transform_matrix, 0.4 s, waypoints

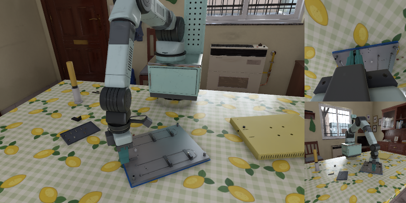R 543 -86 805, 0 0 -100, -80 -60 0, 7. Camera 1001 154 1282, -85 -25 -46, -26 96 -4
matrix: 0.602 -0.798 0.001 0.543 -0.798 -0.602 -0.002 -0.086 0.002 0.001 -1.000 0.805; gripper: 0.007

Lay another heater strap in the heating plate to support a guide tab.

matrix: 0.602 -0.798 0.003 0.543 -0.798 -0.602 -0.001 -0.086 0.002 -0.002 -1.000 0.797; gripper: 0.000
